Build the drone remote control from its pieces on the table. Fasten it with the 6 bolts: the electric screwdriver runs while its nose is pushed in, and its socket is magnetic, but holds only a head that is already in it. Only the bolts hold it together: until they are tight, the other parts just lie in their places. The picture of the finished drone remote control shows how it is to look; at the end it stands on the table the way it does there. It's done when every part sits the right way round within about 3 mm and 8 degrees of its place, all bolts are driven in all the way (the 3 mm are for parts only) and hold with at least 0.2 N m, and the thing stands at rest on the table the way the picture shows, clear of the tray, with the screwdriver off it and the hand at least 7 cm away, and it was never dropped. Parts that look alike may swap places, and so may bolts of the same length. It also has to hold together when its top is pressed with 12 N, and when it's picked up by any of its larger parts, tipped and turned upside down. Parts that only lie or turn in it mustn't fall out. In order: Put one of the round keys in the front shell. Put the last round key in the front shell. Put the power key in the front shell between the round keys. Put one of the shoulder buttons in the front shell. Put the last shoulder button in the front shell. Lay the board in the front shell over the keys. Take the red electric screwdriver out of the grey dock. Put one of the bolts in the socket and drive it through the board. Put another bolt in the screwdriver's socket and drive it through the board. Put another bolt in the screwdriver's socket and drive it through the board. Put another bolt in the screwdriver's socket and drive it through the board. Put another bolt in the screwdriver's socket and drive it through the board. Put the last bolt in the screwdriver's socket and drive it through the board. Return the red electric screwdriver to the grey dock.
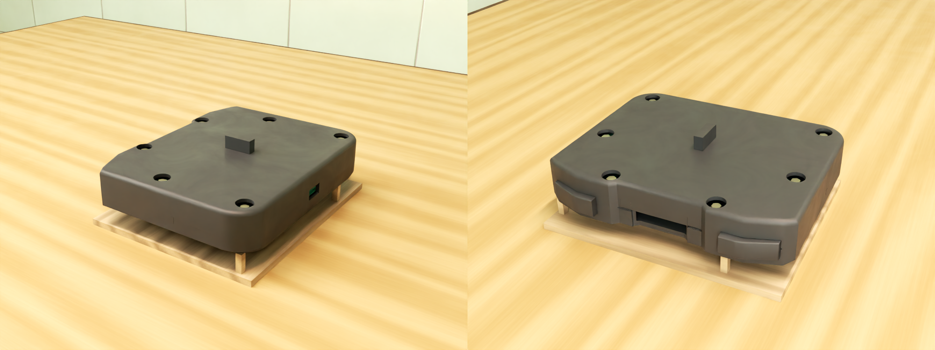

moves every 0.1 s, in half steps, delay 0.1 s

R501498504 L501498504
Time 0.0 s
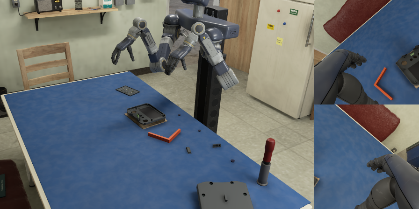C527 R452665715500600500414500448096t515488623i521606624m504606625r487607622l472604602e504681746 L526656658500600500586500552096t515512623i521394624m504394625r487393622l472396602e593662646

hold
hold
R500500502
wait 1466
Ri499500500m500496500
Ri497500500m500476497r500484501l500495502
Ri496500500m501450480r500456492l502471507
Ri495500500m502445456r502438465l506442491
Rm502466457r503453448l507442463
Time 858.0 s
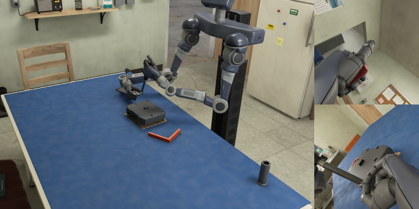C527 R479721719588509454454502411000t517539606i519552608m507545563r490543556l478542551e521711773 L488665726474454585582537544000t569406579i521454589m505466578r489471564l473462572e596718684

L500496502
hold
L502498502
hold
hold
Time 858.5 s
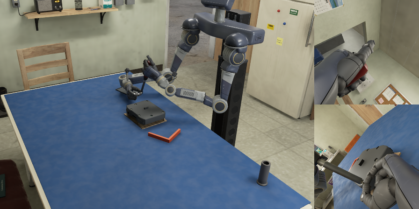C527 R479721719588509454454502411000t517539606i519552608m507545563r490543556l478542551e521711773 L487665726474454585582537544000t569406579i521454589m505466578r489471564l473462572e596718684

hold
hold
hold
hold
hold
hold
hold
hold
hold
hold
hold
hold
hold
hold
Rt504521485
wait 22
L504500499
L506500499
R504496499 L506500499
L506498499
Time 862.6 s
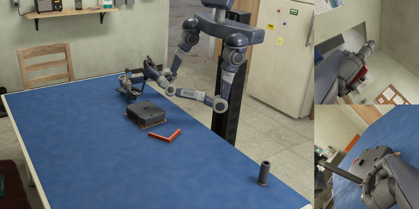C527 R479721719588509454454502411000t518539606i519552608m507545563r490543556l478542551e521711773 L488666726474454585582537544000t569406579i521454589m505466578r489471564l473462572e596718684

L506498499
hold
L502498502
L500496502
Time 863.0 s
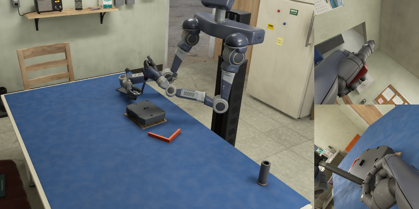C527 R479721719588509454454502411000t518539606i519552608m507545563r490543556l478542551e521711773 L488666726475453585582537545000t569406579i521455589m505466578r489471564l473462572e596718685

hold
L502498502
hold
L502498500
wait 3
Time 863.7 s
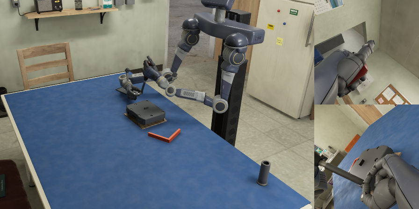C527 R479721719588509454454502411000t518539606i519552608m507545563r490543556l478542551e521711773 L488666726475454585582537544000t569406579i521455589m505466578r489471564l473462572e596718685

hold
hold
hold
hold
hold
hold
hold
hold
L504498499498500500500
hold
hold
hold
hold
L502496502
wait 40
R502500500t503520487i504481485
Rt501509495i502491494
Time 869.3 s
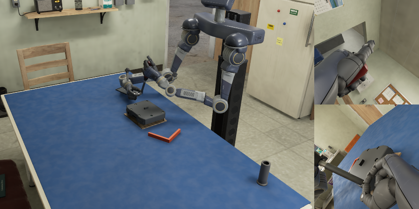C527 R479721719588509454454502411000t518539606i519552608m507545563r490543556l478542551e521711773 L488666726475454585582537544000t569406579i521455589m505466578r489471564l473462572e596718685

Rt500499500i499500500
Rt500498500i500502500
Rt500497500i500503500 Lr499498495
Rt500496500i500504500 L502498500
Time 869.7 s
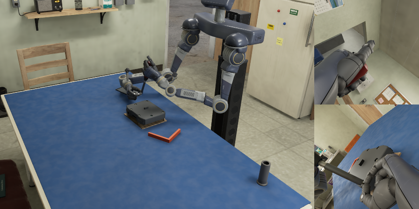C527 R479721719588509454454502411000t518538606i519552608m507545563r490543556l478542551e521711773 L488666726475454585582537544000t569406579i521455589m505466578r489472563l473462572e596718685

Rt500492500i499510500m500499504r500499502l500499501
Rt500495500m500499506r500498506l501498505
Ri499505500m500500506r500499504l501499504
Rm500500506r500497504l501498504
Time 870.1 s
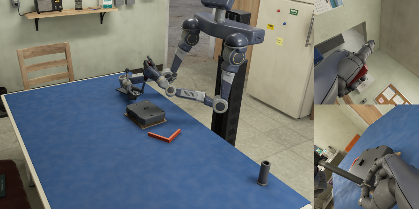C527 R479721719588509454454502411006t518531606i518561608m507544566r490542558l478541552e521711773 L488666726474454585582537544000t569406579i521455589m505466578r489472563l473462572e596718684

Rm500500505r500498504l501498503
R498498498500500502500m499500504 L505490495
R489496498501500504500l500500502 L508478488500502500500
R488492488504500509500m500500501r500500502 L510470478502504500500
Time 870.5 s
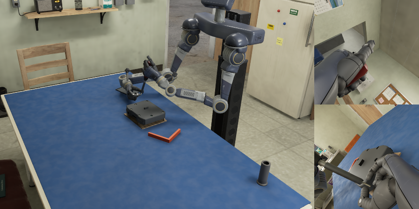C527 R478721719588509454454502411007t518531606i518562608m506543573r490539564l479538557e521710773 L488665725474454585582537544000t569406579i521455589m505466578r489472563l473462572e596718684

R491488475505500517500t500502500i500498499m500500501r500501502l500501502 L509468470504506499500
R495482460507500525500t500502499r500501501 L510466457504508499500
R497480450507500529500t500505498i501495498m500500498r500501498l500501499 L510466445504510499500
R501480441510500531500t500506497i501493497m500500497r500500497l501500497 L511470439502512498500
